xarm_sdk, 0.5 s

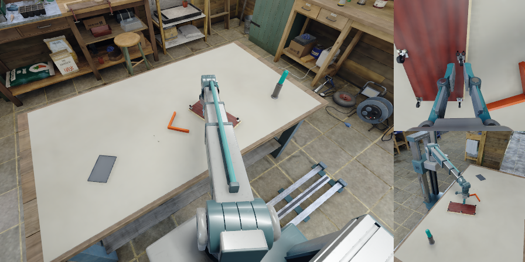R 646 -341 59, -1 0 -100, -31 95 0, 15. Base. Camera 18 130 902, 51 -33 -79, -54 -84 0
arm.set_servo_cartesian([645.7, -340.7, 58.9, 179.7, -0.5, -161.7])
arm.set_gripper_position(133)
base.move(0.0, 0.0, 0.0)

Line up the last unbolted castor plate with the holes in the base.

arm.set_servo_cartesian([645.8, -337.2, 39.9, 180.2, -0.1, -159.3])
arm.set_gripper_position(129)
